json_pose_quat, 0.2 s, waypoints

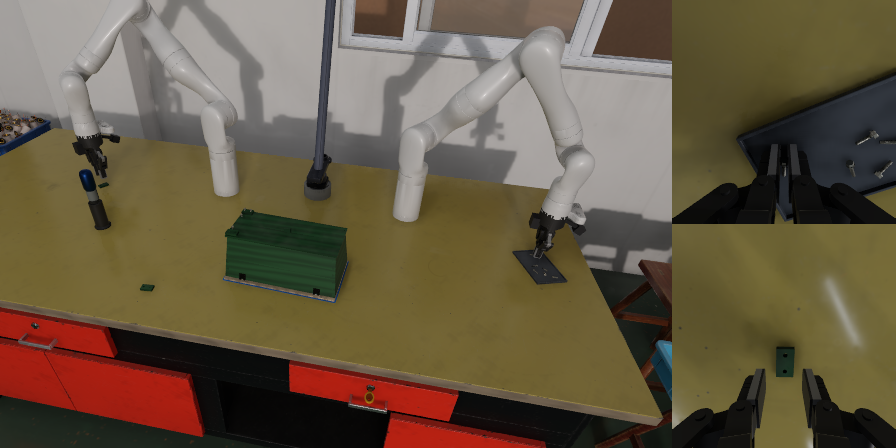R 139 -772 62, 0 0 -100, 50 86 0, 30. L 200 745 28, 0 1 -100, 100 -8 0, 6. Camera 1310 262 809, -81 -11 -58, -17 98 5
{"right": {"position": [0.139, -0.772, 0.062], "rotation": [0.000, -0.260, -0.966, -0.001], "gripper": 0.030}, "left": {"position": [0.200, 0.745, 0.028], "rotation": [0.001, -0.735, -0.678, -0.003], "gripper": 0.006}}

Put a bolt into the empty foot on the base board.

{"left": {"position": [0.200, 0.743, 0.043], "rotation": [0.001, -0.738, -0.674, -0.003], "gripper": 0.000}}
